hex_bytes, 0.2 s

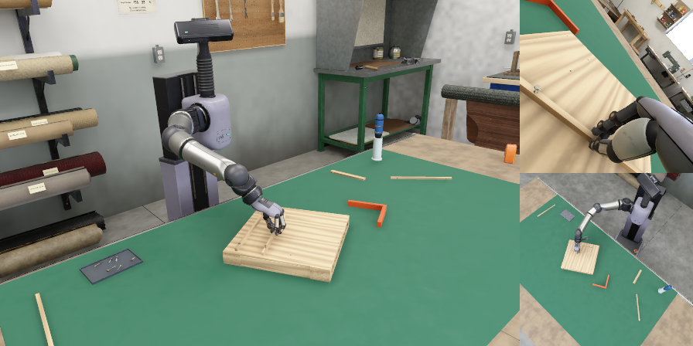R 19 600 1060, 8 100 5, 90 -5 -44, 2, tips 13 30 105, 20 43 106, 6 46 105, -8 34 52. Base. Camera 654, -2 37 93, 100 4 0

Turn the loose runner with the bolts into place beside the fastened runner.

8017FA80D800800800FFF800800800800800800800800800800800800800800800
